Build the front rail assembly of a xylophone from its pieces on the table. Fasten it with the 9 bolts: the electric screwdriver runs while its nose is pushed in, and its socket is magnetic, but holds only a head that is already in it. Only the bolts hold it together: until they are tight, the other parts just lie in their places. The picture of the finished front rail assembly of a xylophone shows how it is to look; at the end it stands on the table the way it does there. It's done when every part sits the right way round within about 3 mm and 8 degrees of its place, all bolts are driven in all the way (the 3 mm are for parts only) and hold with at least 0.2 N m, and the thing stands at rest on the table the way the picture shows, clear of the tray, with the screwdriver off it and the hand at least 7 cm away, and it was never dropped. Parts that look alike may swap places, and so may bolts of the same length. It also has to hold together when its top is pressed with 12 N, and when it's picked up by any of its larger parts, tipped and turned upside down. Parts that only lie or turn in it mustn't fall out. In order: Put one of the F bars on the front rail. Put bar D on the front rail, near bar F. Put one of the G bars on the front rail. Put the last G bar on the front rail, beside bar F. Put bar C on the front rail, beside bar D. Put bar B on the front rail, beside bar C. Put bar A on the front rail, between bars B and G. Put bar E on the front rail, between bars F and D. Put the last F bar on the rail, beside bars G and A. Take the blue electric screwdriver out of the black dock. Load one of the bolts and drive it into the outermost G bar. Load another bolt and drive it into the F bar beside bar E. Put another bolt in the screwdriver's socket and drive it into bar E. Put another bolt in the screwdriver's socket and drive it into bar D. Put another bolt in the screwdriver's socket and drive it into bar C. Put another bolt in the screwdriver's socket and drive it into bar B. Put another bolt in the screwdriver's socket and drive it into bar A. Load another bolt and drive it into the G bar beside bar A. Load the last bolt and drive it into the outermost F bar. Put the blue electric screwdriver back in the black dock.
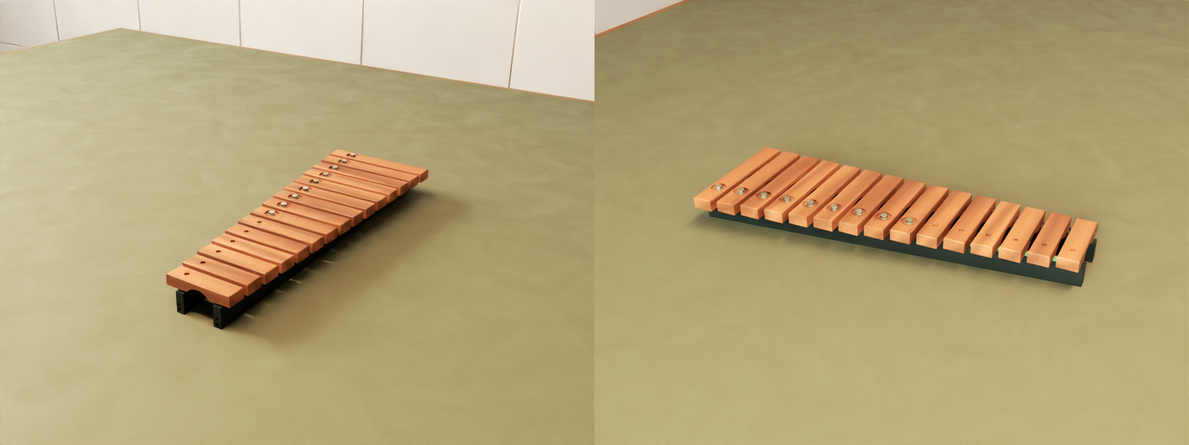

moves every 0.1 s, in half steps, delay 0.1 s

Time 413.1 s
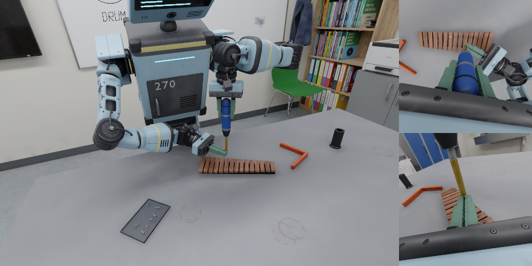C529 R519624426584515448447500415002e410589418 L518583426500600500404500529034e584541466

L497500500
L496500499
L497500498
R500498500498500499500 L500500497
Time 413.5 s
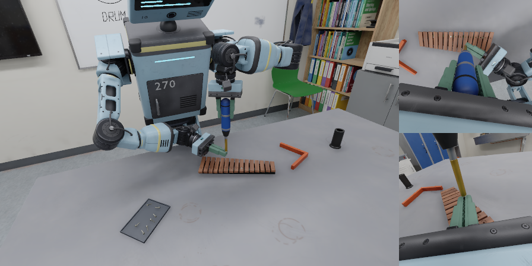C529 R519624426584515448447500415002e410589418 L518583426501600501404501529034e583541465

L502500497
hold
hold
hold
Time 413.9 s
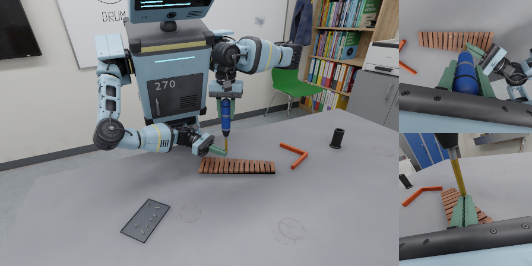C529 R519624426584515447447500415002e410589418 L518583426500600501404500529034e583541465

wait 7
L500502500
L499506502
L499510502
L499510502
L499508502
L499510502
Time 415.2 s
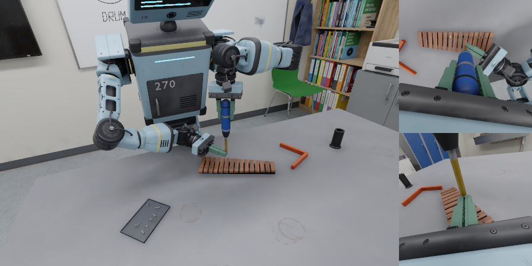C529 R519624426584515448447500415002e410589418 L518585426500600501404500529034e583541465

L500504500
L500498500
L499494502
L499496502
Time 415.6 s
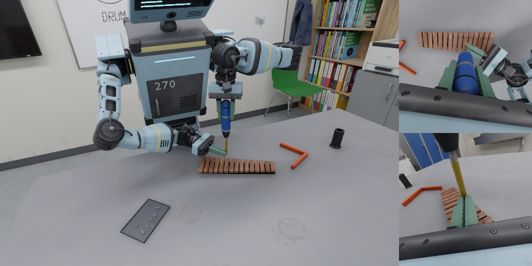C529 R519624426584515447447500415001e410589418 L518584426500600500404500529034e583541465

L499496502
hold
R500500500
hold
